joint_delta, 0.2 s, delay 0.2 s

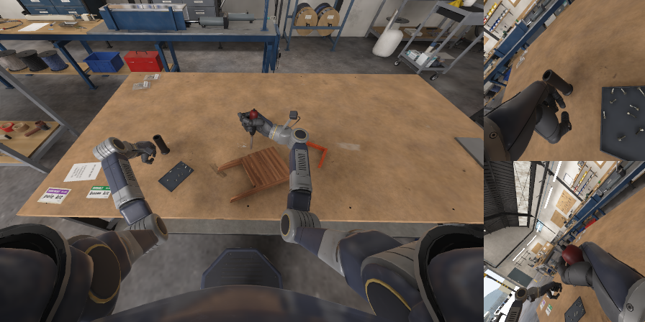R joints -14 32 23 66 80 -72 4, 575 20 283, -23 97 4, 97 23 6, 0, tips 35 65 102, 20 38 68, 6 37 68, -9 32 64, -21 31 62. L joints 29 30 4 73 18 -72 -34, 553 418 77, 0 0 -100, -100 -1 0, 1, tips 17 -35 106, 18 -59 108, 6 -44 74, -10 -40 66, -21 -39 60. Torso joints 608. Base. Head 0 55. Camera 107 1 699, 57 0 -82, 0 -100 0

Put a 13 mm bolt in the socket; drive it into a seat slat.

R500500499503497500502500t498506496i501508487m500506488r499509490l499509487 L484413510597490501565500t500500500i500501500m500500500r500500500l500500500 B500500500
